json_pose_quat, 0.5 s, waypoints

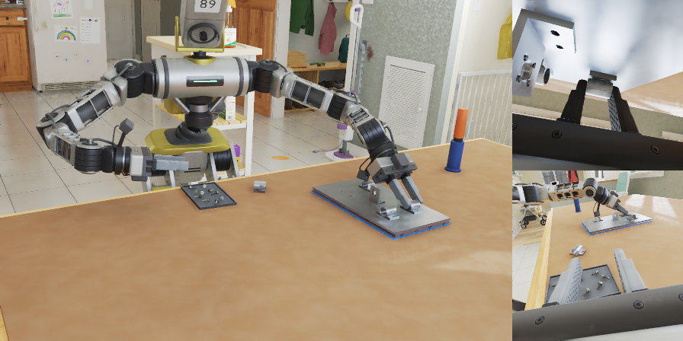R 533 -170 867, 11 99 -10, 99 -9 12, 44. L 727 347 796, 77 15 -61, -19 98 -1, 29. Base. Camera 1709 -435 1285, -88 34 -34, 34 94 4
{"right": {"position": [0.533, -0.170, 0.867], "rotation": [0.417, -0.521, -0.529, -0.525], "gripper": 0.044}, "left": {"position": [0.727, 0.347, 0.796], "rotation": [0.437, -0.088, 0.894, 0.040], "gripper": 0.029}, "base": [0.000, 0.000, 0.000]}

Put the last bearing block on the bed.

{"right": {"position": [0.533, -0.169, 0.867]}, "left": {"position": [0.727, 0.348, 0.795], "rotation": [0.436, -0.088, 0.895, 0.041], "gripper": 0.041}}
